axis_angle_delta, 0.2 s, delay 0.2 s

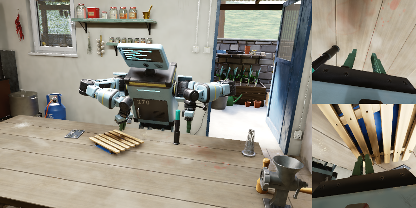R 378 -120 98, -30 -25 -92, 81 -58 -10, 8. L 449 332 174, 0 0 -100, 100 0 0, 44. Base. Camera 1818 453 691, -94 -22 -26, -24 97 3

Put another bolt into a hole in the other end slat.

right position: 0.5 7.6 -1.0; rotation: -0.83 0.31 -0.47 15.4; gripper: 0.0
left position: -0.1 0.0 -0.2; rotation: -0.22 0.97 0.11 0.2
base: 0.0 0.0 0.0
